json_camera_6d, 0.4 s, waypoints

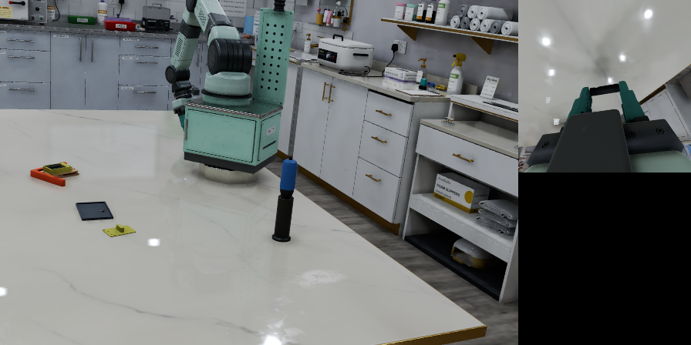R -259 -166 2358, 25 97 0, 62 -17 76, 48. Camera 598, 10 -95 -29
{"arm": {"position": [-0.259, -0.166, 2.358], "rotation": [-0.739, 0.191, 0.646, 0.624, -0.166, 0.764], "gripper": 0.048}}

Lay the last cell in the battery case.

{"arm": {"position": [-0.345, -0.179, 2.329], "rotation": [-0.934, 0.218, 0.283, 0.225, -0.257, 0.940], "gripper": 0.045}}
